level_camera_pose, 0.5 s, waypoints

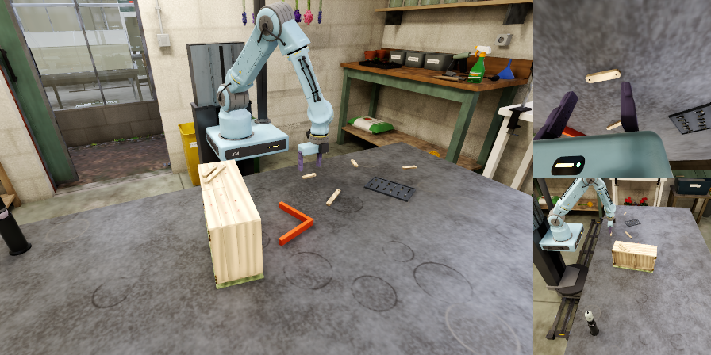R 182 472 971, 0 100 0, 90 0 44, 68. Base. Camera 521, -1 48 88, 100 2 0
R545618493500600500590500544068 B500500500

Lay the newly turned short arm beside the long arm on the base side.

R545626493
